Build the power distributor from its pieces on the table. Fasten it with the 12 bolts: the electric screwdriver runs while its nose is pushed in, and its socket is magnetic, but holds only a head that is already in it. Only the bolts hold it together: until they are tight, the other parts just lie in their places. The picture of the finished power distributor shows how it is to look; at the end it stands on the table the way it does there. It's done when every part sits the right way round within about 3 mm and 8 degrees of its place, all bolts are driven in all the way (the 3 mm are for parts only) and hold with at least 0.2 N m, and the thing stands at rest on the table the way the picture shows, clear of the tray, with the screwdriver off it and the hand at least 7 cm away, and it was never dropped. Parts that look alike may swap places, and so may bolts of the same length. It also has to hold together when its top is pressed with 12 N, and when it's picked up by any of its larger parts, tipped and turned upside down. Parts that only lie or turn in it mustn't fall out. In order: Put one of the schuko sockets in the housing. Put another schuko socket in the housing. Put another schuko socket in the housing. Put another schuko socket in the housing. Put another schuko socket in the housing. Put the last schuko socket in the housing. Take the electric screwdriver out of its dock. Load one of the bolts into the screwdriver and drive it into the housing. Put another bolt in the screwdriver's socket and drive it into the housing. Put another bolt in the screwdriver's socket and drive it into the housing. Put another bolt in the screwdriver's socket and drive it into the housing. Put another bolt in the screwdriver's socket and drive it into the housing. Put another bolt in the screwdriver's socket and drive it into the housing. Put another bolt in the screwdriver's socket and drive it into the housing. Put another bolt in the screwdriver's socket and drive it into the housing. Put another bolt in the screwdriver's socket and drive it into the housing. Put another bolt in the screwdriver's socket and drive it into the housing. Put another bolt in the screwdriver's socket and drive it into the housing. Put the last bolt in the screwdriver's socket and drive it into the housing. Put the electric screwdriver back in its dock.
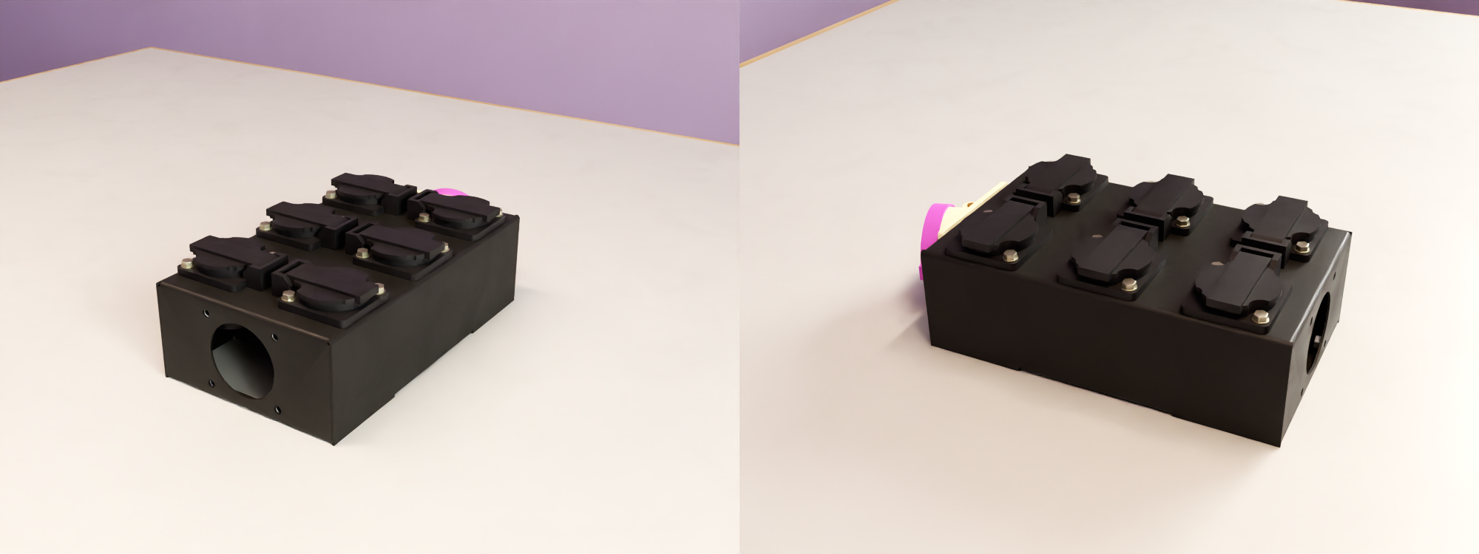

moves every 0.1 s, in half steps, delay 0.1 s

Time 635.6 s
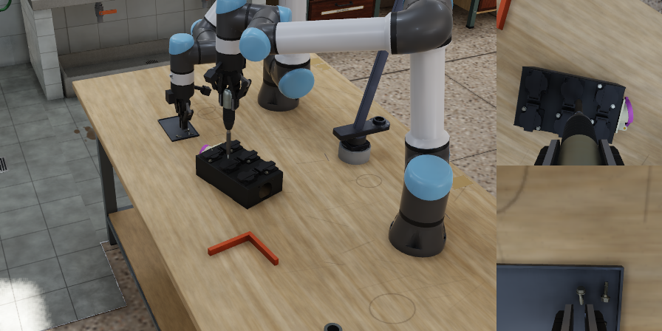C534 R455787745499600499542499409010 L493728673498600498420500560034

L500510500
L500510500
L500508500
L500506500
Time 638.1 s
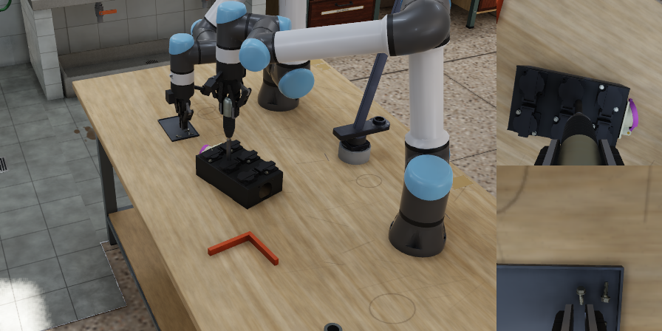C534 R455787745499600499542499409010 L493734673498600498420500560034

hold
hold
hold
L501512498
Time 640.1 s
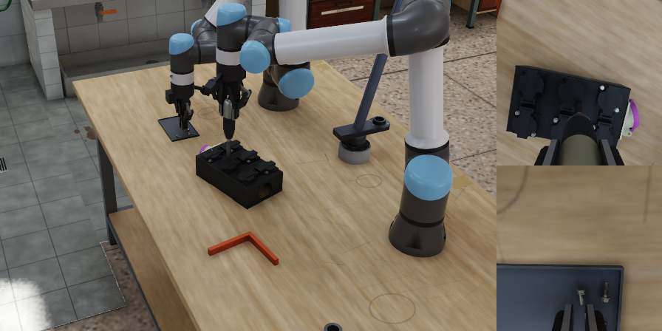C534 R455787745499600499542499409010 L493736673499600498420500560034

hold
hold
L502512501
hold
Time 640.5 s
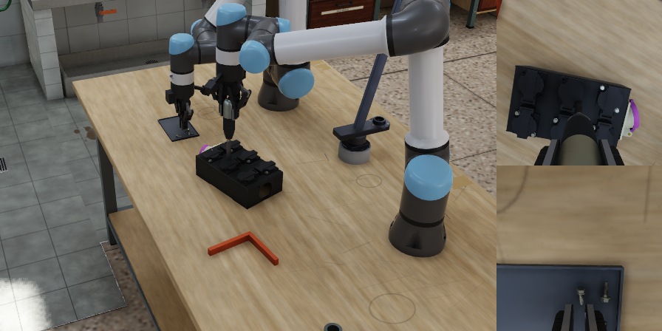C534 R455787745499600499542499409010 L493736673498600498419500559034

hold
hold
L501512498
hold
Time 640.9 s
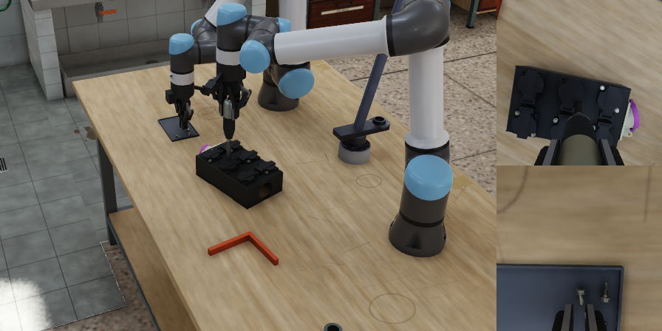C534 R455787745499600499542499409010 L493736673498600498420500560034

hold
hold
hold
hold
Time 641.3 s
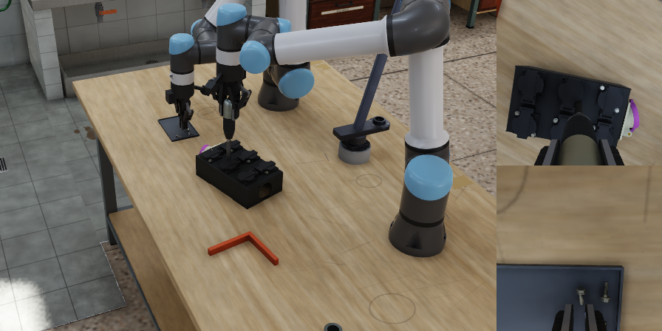C534 R455787745499600499542499409010 L493736673498600498420500560034

hold
L500510500
L500506500
L502494501
L502476501
L502464511
L504450531500498500500
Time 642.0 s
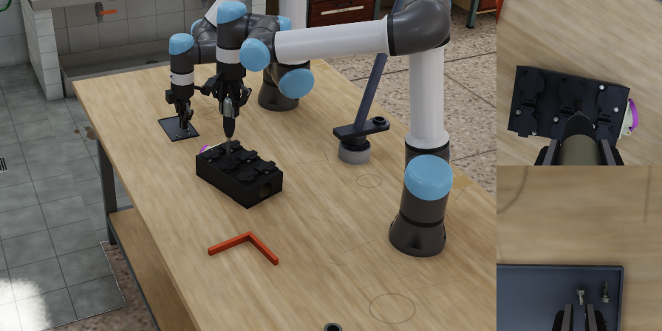C534 R455787745499600499542499409010 L493732673498600498420500560034

L504454555500494500500
L506466578500490500500
L509480589501490498500
L510482595501490498500
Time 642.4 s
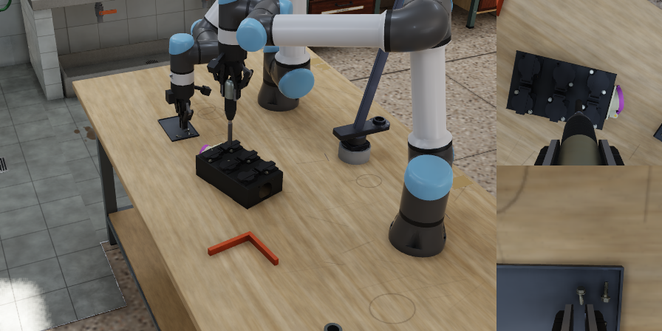C534 R455787745499600499542500409010 L494724687499600498417500555034

L508482594502488501500
L508480594502488501500
L508482582500490500500
L505488558500494500500
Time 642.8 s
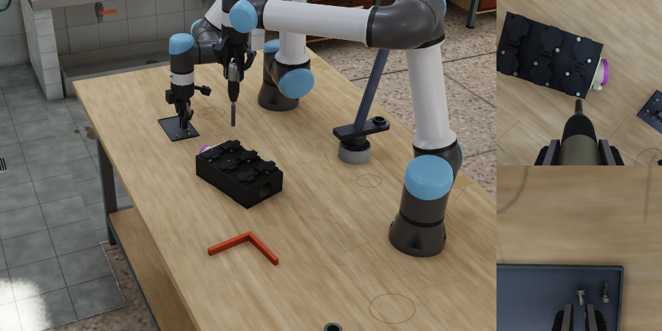C534 R455787745499600499542500409010 L496720707499600497412500548034

L503492535503496499500
L500496514
hold
hold
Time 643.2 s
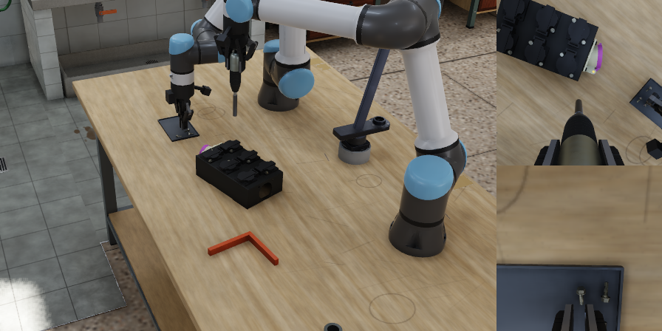C534 R455787745499600499542499409010 L497719714499600498411500546034

hold
hold
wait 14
R500504500
R503508499500498500500
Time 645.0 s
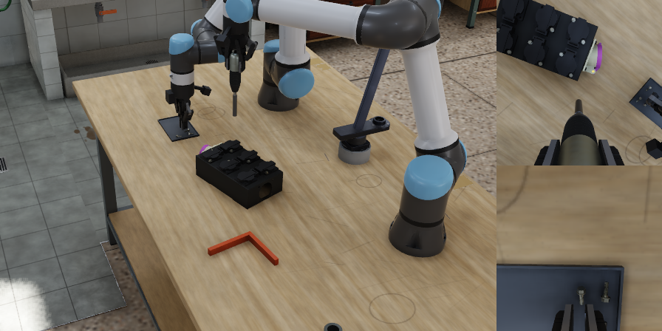C534 R455787745499600499542499409010 L497719714499600498411500546034

R503508499
R501508498
R500510500
R500510500
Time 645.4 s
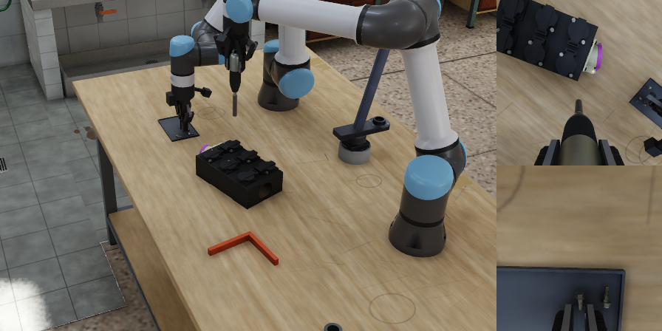C534 R455789745499600499543499410010 L497719714499600498411500546034

R500508500
R500508500
R500506500
R500500500
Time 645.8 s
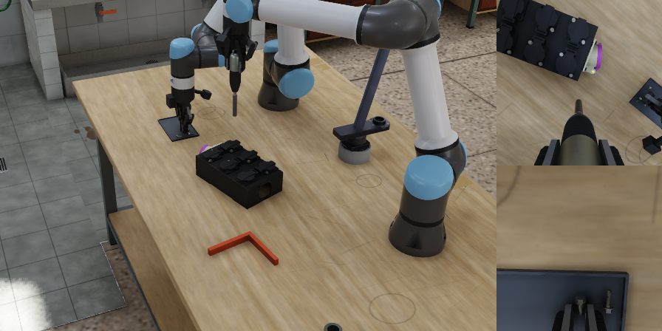C534 R455791745499600499543499410010 L497719714499600498411500546034

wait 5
R500500500500500500490
hold
hold
hold
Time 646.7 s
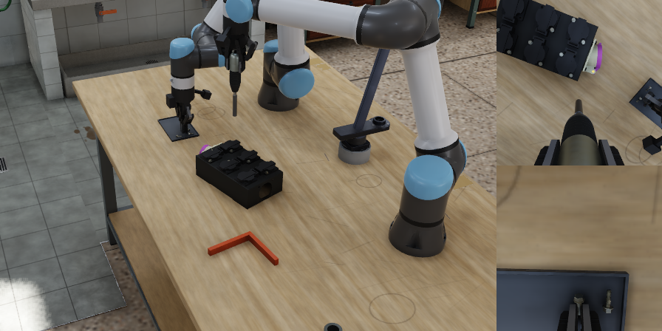C534 R455791745499600499543499410003 L497719714499600498411500546034

hold
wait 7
R500496500
R500482500
R502470497499500497500
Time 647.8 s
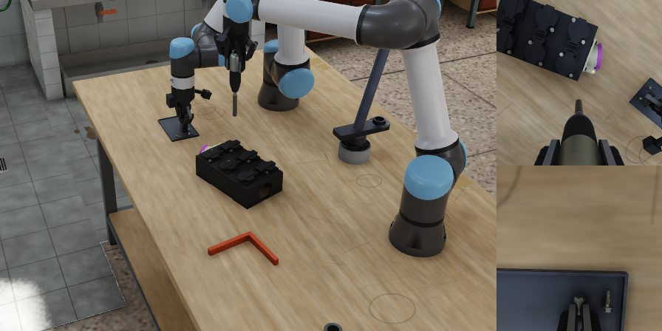C534 R455789745499600499543499410003 L497719714499600498411500546034

R511464490498504484500
R520466484496508473500
R526474481494512465500
R528482480494512462500
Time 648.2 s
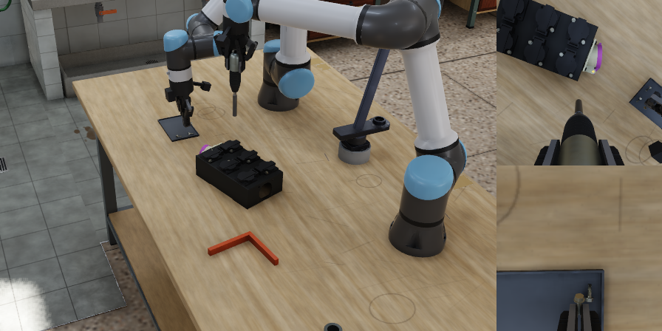C534 R459782742515599496537490408003 L497719714499600498411500546034

R528488480495512463500
R528492480495514463500
R528492480496516462500
R528492480497514465500
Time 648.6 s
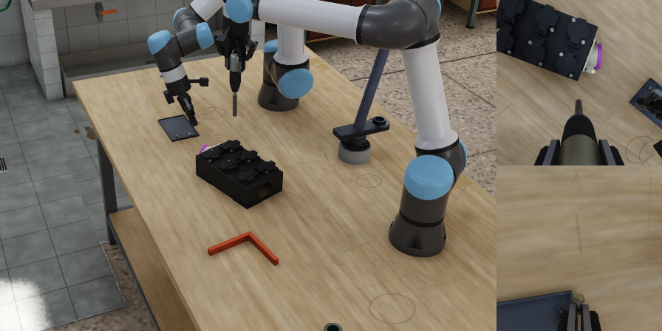C534 R465780737540591490524479405003 L497719714499600498411500546034

R530490479498514463500
R529488481498516463500
R526488481497518465500
R525488480499518466500
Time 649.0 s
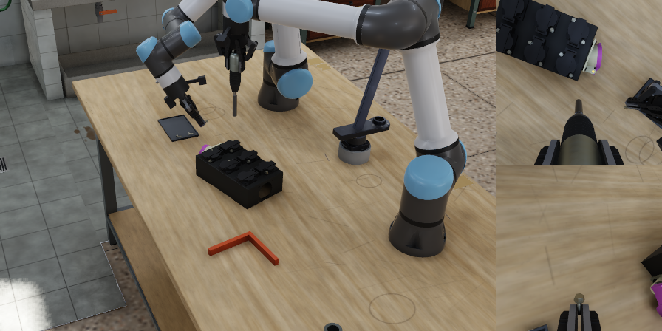C534 R471777733560578483506474404003 L497719714499600498411500546034

R528488480500516464500
R526488479501516465500
R525490480502518463500
R525490480502518463500
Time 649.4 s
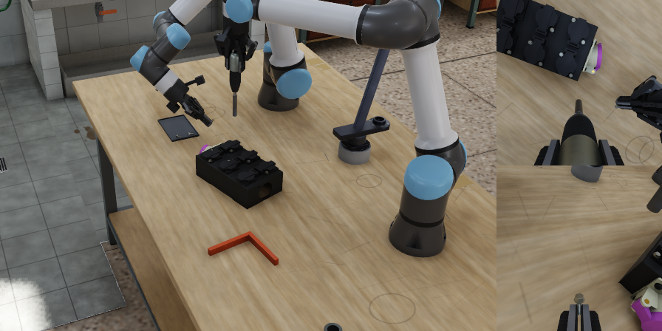C534 R476775729575561475488476404003 L497719714499600498411500546034

R525490480501518465500
R524488482503516466500
R524488482505516467500
R526490481505518467500
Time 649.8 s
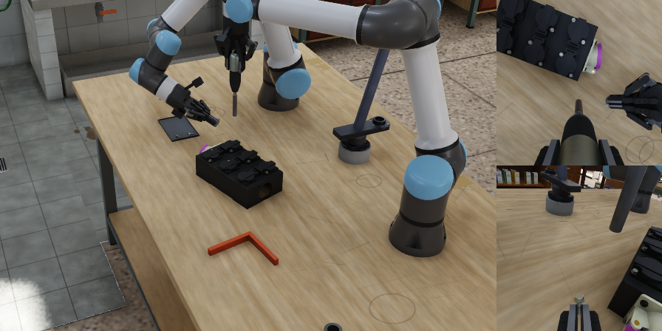C534 R482772724585541466470484406003 L497719714499600498411500546034

R530488479506518466500
R533486476506516468500
R538482475505514474500
R541480477503510481500
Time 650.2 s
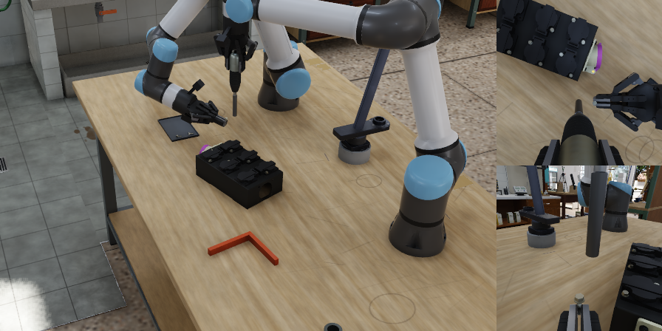C534 R489769719588523458457497410003 L497719714499600498411500546034

R534484484
R521490490501502498500
R510494495
hold
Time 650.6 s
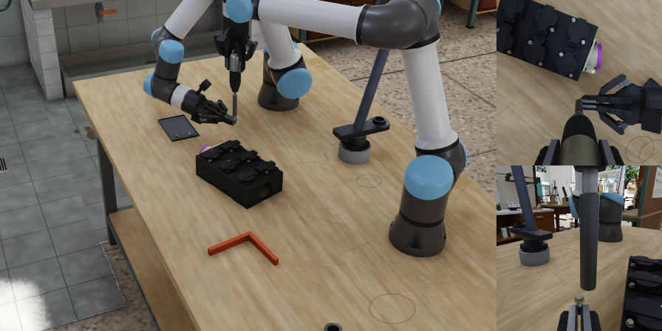C534 R495766717587520456455500411003 L497719714499600498411500546034

hold
hold
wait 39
L502498504500490500500
L502500508500478500500
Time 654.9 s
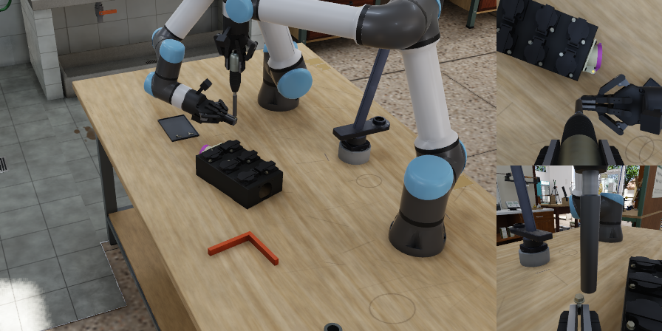C534 R495766717587520456455499411003 L497719714499600498410500543034

L502502508500474500500
L504502505500474500500
L502500504500474500500
L502500501500476500500
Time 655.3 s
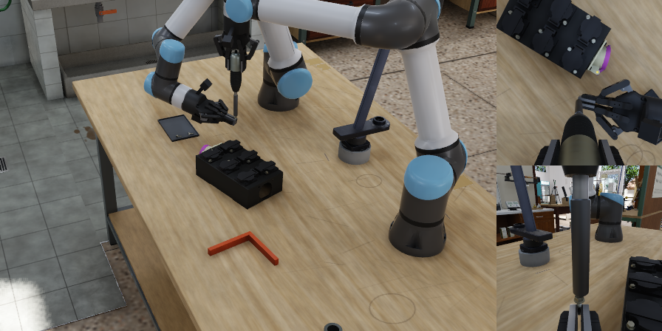C534 R495766717587520456455499411003 L497720716499600498403500524034

L500502500500484500500
L500502500
L500504500500498500500
L500504500
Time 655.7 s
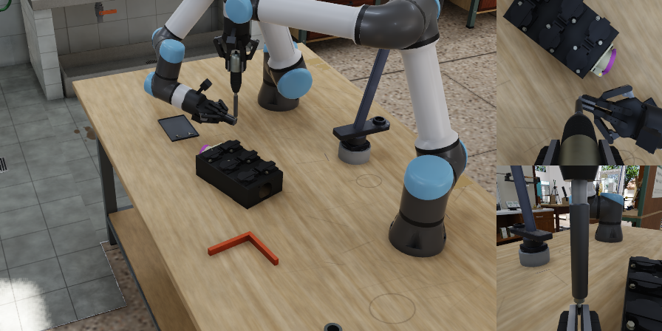C534 R495766717587520456455499411003 L497721716499600498401500517034

L500502500
L500502500500502500500
L500500500500506500500
L500498500500508500500
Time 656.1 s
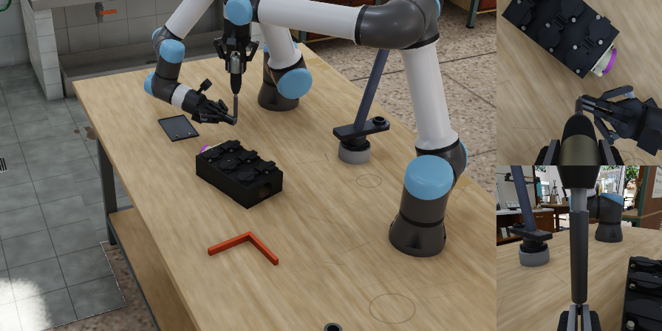C534 R495766717587520456455499411003 L497722716499600498402500519034

L500498500500498500500
L500498500500484500500
L500498500500484500500
hold
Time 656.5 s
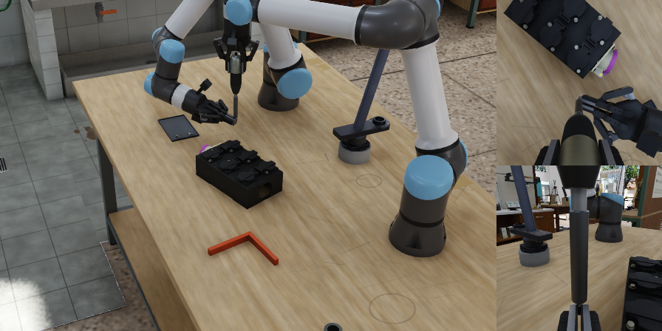C534 R495766717587520456455499411003 L497722716499600498401500512034

hold
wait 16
R500500500500500500514
R500500500500500500504
hold
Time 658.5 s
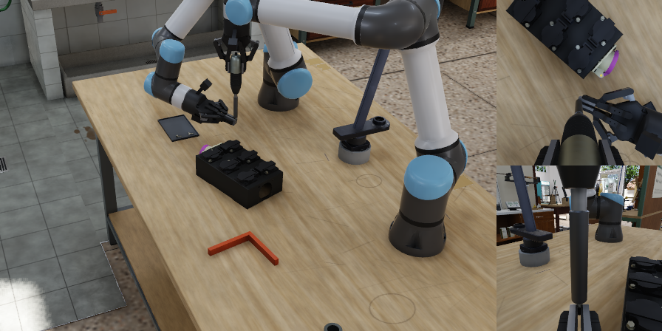C534 R495766717587520456455499411021 L497722716499600498401500512034

hold
hold
hold
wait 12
R496502502
